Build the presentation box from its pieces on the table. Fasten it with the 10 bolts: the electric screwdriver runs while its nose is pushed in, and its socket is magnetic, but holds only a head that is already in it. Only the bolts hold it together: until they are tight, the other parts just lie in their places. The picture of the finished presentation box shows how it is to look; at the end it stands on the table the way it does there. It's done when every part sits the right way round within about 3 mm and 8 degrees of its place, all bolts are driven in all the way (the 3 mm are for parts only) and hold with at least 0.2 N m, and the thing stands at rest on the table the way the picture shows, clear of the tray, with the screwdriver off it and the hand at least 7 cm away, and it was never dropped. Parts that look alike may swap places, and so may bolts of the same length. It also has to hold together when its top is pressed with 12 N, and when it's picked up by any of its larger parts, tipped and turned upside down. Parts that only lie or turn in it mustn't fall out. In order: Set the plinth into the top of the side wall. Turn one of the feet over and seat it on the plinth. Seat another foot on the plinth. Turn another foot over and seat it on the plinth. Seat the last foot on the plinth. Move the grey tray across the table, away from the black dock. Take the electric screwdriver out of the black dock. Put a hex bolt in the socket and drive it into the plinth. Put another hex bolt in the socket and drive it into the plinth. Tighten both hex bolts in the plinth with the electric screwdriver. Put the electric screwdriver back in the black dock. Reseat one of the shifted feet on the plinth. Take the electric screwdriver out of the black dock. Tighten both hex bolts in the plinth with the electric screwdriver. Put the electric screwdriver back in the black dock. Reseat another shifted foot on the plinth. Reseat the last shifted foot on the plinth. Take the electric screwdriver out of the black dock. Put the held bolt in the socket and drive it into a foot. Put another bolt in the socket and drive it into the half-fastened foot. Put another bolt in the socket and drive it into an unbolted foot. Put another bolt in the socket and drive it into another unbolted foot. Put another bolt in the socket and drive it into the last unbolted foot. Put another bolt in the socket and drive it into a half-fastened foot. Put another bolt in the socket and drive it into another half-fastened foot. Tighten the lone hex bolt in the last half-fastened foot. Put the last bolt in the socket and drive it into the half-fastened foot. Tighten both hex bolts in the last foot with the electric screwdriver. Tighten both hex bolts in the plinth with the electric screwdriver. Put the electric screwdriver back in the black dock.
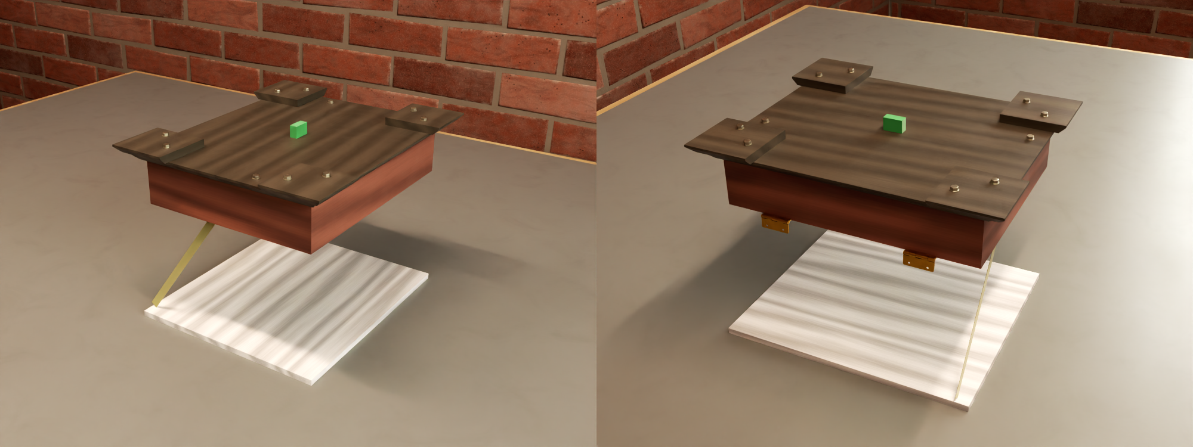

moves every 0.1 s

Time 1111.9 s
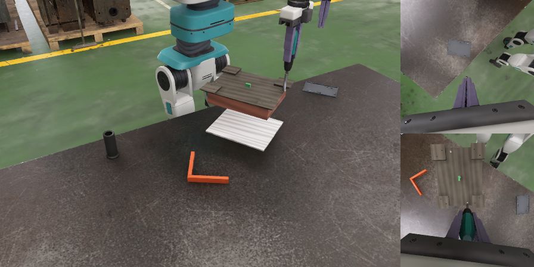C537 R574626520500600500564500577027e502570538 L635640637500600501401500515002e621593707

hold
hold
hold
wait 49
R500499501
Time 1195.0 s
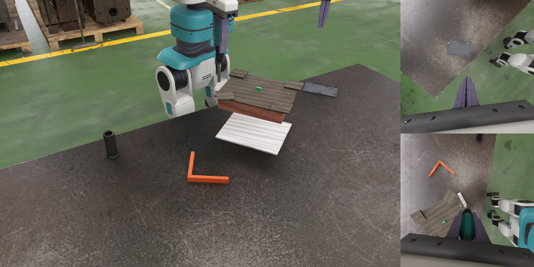C537 R517624533501600499453501588027e442563528 L635640637500600501401500515002e621593707

hold
hold
hold
hold
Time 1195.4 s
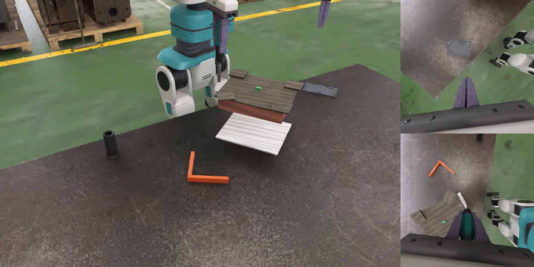C537 R517624533501600499453501588027e442563528 L635640637500600501401500515002e621593707

hold
hold
hold
hold
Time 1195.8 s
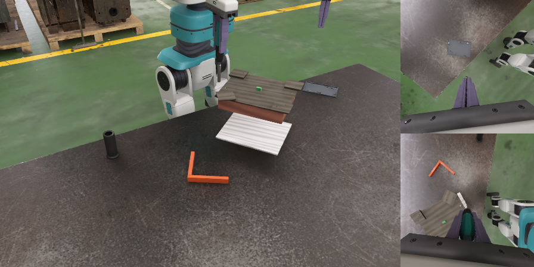C537 R517624533501600499453501588027e442563528 L635640637500600501401500515002e621593707

hold
hold
hold
hold
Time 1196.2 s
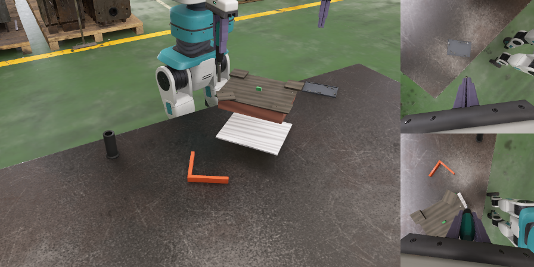C537 R517624533501600499453501588027e442563528 L635640637500600501401500515002e621593707

hold
hold
hold
hold
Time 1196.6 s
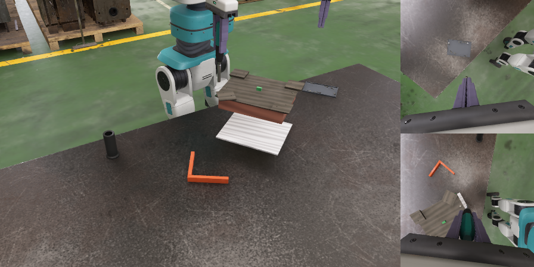C537 R517624533501600499453501588027e442563528 L635640637500600501401500515002e621593707

hold
hold
hold
hold
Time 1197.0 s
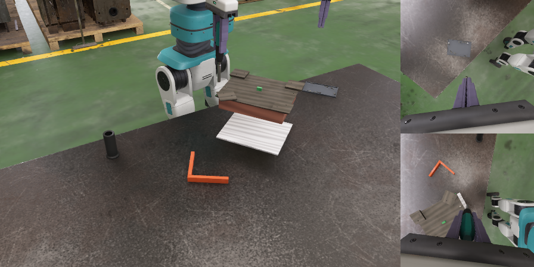C537 R517624533501600499453501588027e442563528 L635640637500600501401500515002e621593707

hold
hold
hold
hold
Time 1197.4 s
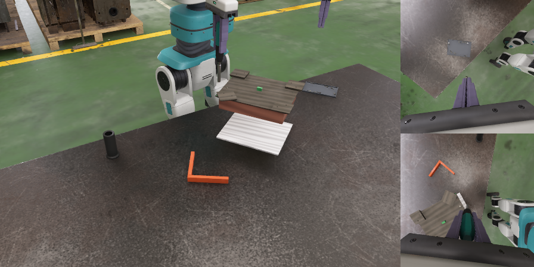C537 R517624533501600499453501588027e442563528 L635640637500600501401500515002e621593707

hold
hold
hold
hold
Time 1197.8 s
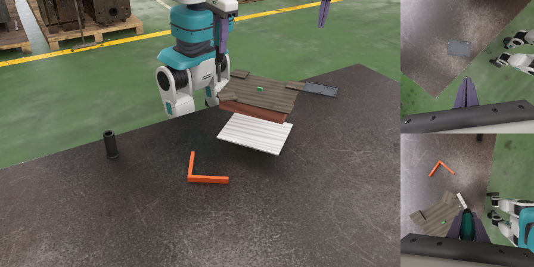C537 R517624533501600499453501588027e442563528 L635640637500600501401500515002e621593707

hold
hold
hold
hold
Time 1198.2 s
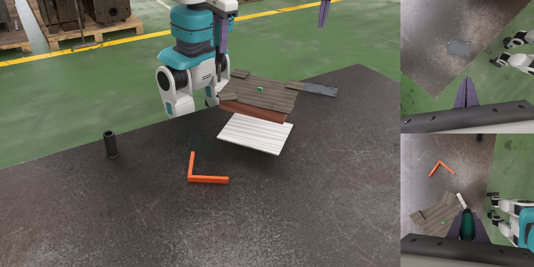C537 R517624533501600499453501588027e442563528 L635640637500600501401500515002e621593707

hold
hold
hold
hold
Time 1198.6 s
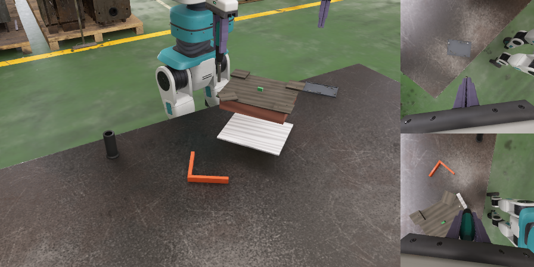C537 R517624533501600499453501588027e442563528 L635640637500600501401500515002e621593707

hold
hold
hold
hold
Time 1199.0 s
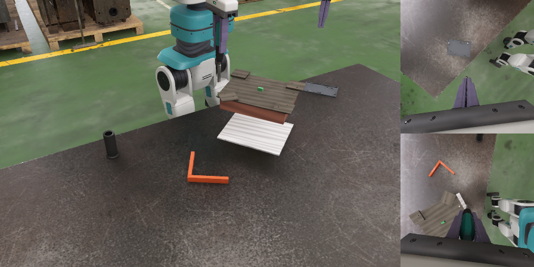C537 R517624533501600499453501588027e442563528 L635640637500600501401500515002e621593707

hold
hold
hold
hold
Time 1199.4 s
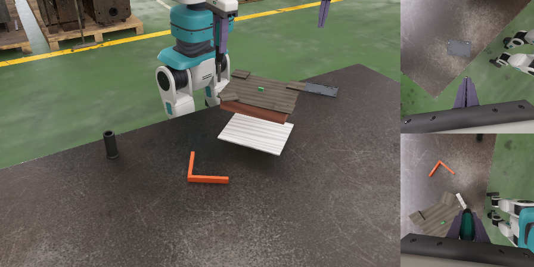C537 R517624533501600499453501588027e442563528 L635640637500600501401500515002e621593707

hold
hold
hold
hold
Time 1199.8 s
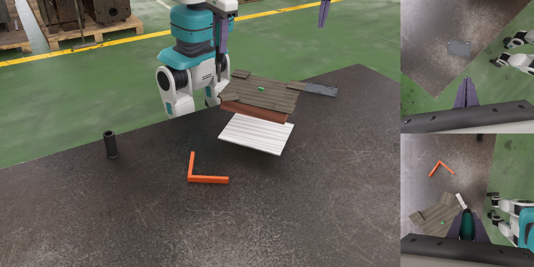C537 R517624533501600499453501588027e442563528 L635640637500600501401500515002e621593707

hold
hold
hold
hold
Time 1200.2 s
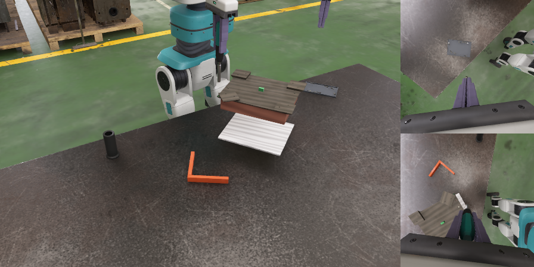C537 R517624533501600499453501588027e442563528 L635640637500600501401500515002e621593707

hold
hold
hold
hold
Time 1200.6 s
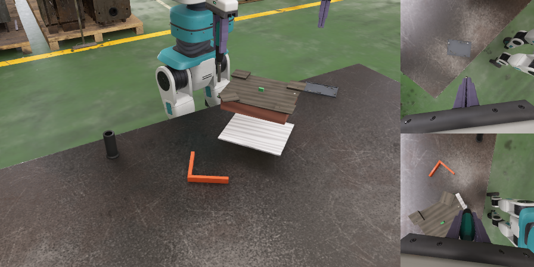C537 R517624533501600499453501588027e442563528 L635640637500600501401500515002e621593707

hold
hold
hold
hold
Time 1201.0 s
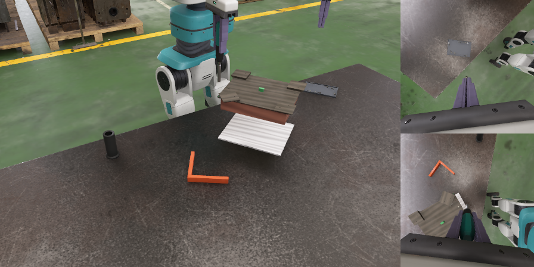C537 R517624533501600499453501588027e442563528 L635640637500600501401500515002e621593707

hold
hold
hold
hold
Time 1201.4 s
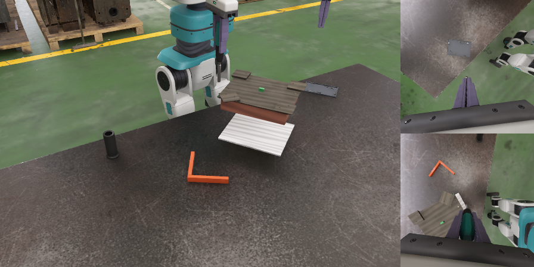C537 R517624533501600499453501588027e442563528 L635640637500600501401500515002e621593707

hold
hold
hold
hold
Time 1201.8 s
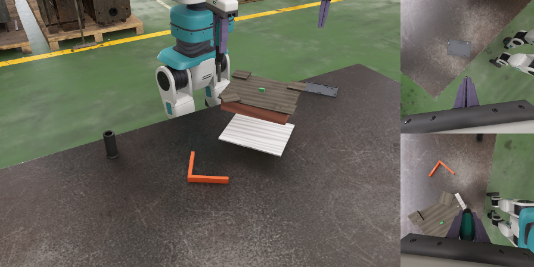C537 R517624533501600499453501588027e442563528 L635640637500600501401500515002e621593707

hold
hold
hold
hold
